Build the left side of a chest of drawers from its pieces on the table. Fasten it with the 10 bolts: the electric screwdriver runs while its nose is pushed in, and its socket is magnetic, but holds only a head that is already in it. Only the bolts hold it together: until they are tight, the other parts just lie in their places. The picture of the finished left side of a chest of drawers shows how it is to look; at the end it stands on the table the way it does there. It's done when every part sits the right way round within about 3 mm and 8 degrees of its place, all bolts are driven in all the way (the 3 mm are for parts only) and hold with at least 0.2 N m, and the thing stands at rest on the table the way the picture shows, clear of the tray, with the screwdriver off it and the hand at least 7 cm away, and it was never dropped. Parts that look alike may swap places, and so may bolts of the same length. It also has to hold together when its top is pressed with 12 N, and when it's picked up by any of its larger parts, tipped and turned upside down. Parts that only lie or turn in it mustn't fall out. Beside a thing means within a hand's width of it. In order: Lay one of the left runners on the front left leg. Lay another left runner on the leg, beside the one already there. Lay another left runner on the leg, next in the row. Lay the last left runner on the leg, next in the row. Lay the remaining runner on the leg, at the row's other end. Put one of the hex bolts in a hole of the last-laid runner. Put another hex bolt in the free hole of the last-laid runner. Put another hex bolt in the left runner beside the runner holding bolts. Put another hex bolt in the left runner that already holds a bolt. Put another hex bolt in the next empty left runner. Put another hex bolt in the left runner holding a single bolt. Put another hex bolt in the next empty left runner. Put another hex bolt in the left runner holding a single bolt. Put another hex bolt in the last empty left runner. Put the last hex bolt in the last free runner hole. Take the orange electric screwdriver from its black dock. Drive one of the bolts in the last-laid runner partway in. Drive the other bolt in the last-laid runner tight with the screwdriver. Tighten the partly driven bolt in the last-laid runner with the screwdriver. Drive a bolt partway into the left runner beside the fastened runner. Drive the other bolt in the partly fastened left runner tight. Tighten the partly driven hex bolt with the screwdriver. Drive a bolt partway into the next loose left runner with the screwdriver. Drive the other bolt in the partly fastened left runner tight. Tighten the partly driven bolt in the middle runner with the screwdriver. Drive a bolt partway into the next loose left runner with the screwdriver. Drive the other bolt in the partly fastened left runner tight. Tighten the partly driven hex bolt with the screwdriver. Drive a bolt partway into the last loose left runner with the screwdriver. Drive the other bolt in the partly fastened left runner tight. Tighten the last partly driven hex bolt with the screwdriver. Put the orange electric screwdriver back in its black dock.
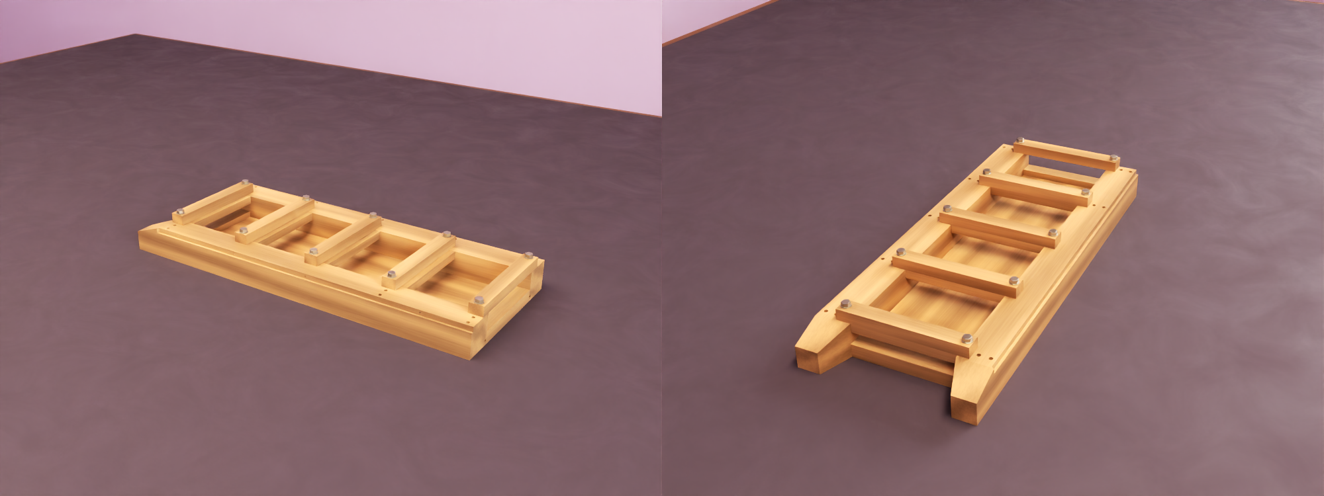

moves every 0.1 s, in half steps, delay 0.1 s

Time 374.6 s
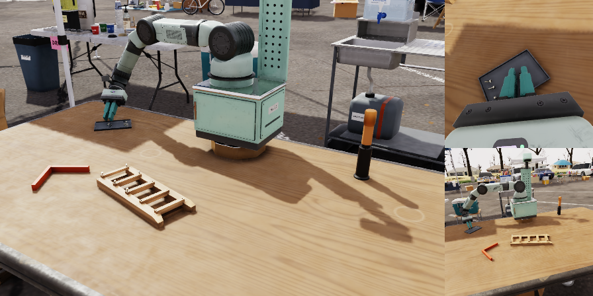C524 R382650656486564424402500518012e435560657

hold
R500502500
hold
hold
hold
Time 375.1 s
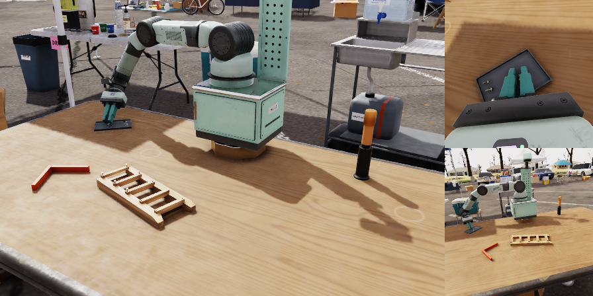C524 R381652655487564424402500517012e435562657

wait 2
R500504500
R500508500
R500508500
R500508500
R500506500
